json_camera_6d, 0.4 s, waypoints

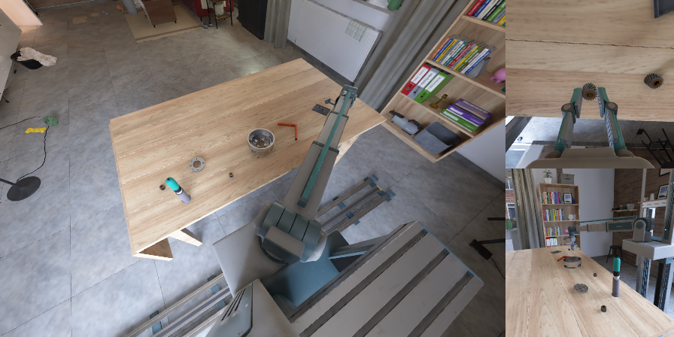R 505 -280 1087, 0 52 85, 82 -49 30, 26. Base. Camera 844, 0 -52 -85
{"arm": {"position": [0.505, -0.280, 1.087], "rotation": [-0.572, -0.700, 0.429, 0.821, -0.487, 0.299], "gripper": 0.026}, "base": [0.000, 0.000, 0.000]}

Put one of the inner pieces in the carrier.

{"arm": {"position": [0.360, -0.274, 1.019], "rotation": [-0.572, -0.700, 0.428, 0.820, -0.487, 0.300], "gripper": 0.015}, "base": [0.000, 0.000, 0.000]}
